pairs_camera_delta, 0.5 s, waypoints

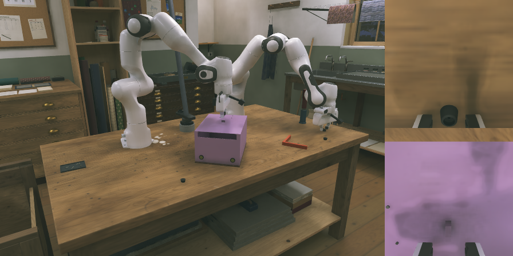R 158 -72 1414, 3 95 31, -28 31 -91, 36. L 832 0 1736, 3 95 32, -86 18 -47, 36. Camera 592, -3 -95 -32

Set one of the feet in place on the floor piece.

R: rotation rx=+0.0 ry=+0.0 rz=+0.1 | L: position x=+0 y=+3 z=+1 rotation rx=-0.1 ry=+0.0 rz=-0.2 grip=-4
